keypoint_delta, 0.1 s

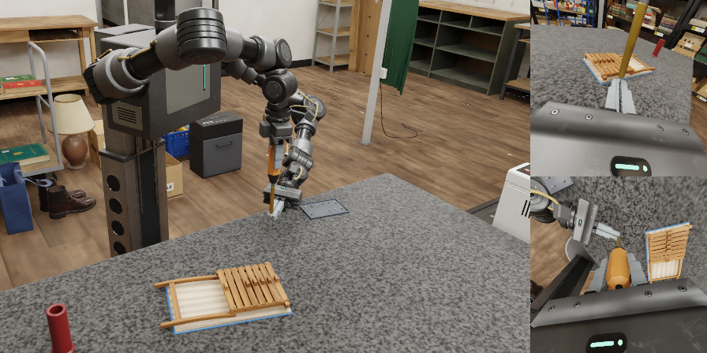R 54 551 1212, 0 100 0, 30 0 -95, 31. L 58 729 1221, -33 16 -93, -94 0 34, 2. Base. Camera 829, 2 44 90, 100 -5 0

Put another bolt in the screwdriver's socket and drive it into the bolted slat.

R501501497510500470491500530 L500499500496499502504499499
